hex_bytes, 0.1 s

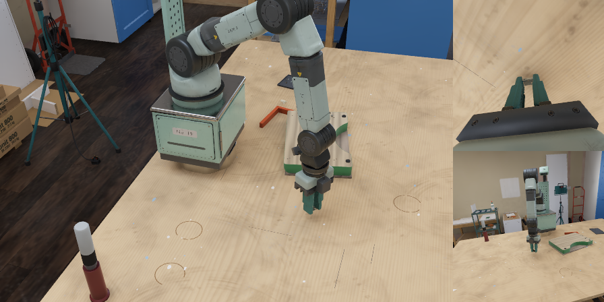R 190 947 1045, 0 100 0, 81 0 58, 21. Camera 1749, -3 58 81, 100 5 0

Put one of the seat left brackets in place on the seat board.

8FF89A7D77FF7FC875FFF
